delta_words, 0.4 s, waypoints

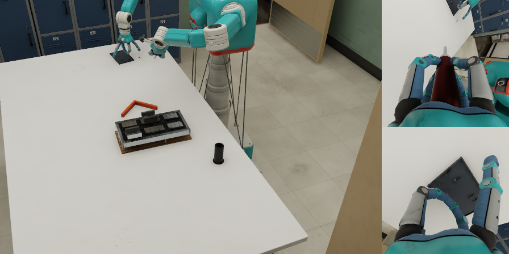R -369 1191 2251, 0 100 -8, -58 6 81, 0, tips 0 -4 112, 84 0 118, 0 4 112, -83 0 117. L -157 982 1880, -17 70 70, -53 -66 53, 26, tips 0 21 122, 20 0 122, 0 -19 122, -19 0 122. Base. Camera 1233, 0 61 79, 100 -1 0

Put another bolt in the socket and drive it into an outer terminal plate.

R left 10 down 17 away 15 tipaway 3 cw 3t500503498i500500500m500496497r500500500 L right 0 close 15t502471481i460507467m510532478r530508480 B500500500
